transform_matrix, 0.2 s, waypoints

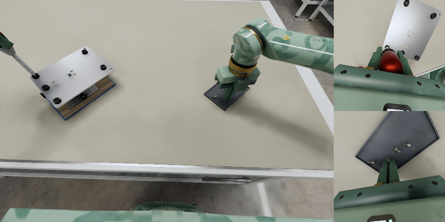R 519 -197 16, -8 -2 -100, 19 -98 0, 3. L 542 434 207, 23 -15 -96, -56 -83 0, 36. Base. Camera 198 2 455, 51 1 -86, 3 -100 0
right matrix: 0.978 0.189 -0.085 0.519 0.189 -0.982 -0.018 -0.197 -0.087 0.001 -0.996 0.016; gripper: 0.003
left matrix: 0.793 -0.564 0.229 0.542 -0.543 -0.826 -0.154 0.434 0.276 -0.002 -0.961 0.207; gripper: 0.036
base: 0.000 0.000 0.000

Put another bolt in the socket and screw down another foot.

right matrix: 0.979 0.188 -0.083 0.520 0.187 -0.982 -0.017 -0.196 -0.084 0.001 -0.996 0.026; gripper: 0.000
left matrix: 0.800 -0.553 0.233 0.542 -0.531 -0.833 -0.156 0.434 0.280 0.001 -0.960 0.204; gripper: 0.000
base: 0.000 -0.001 0.000
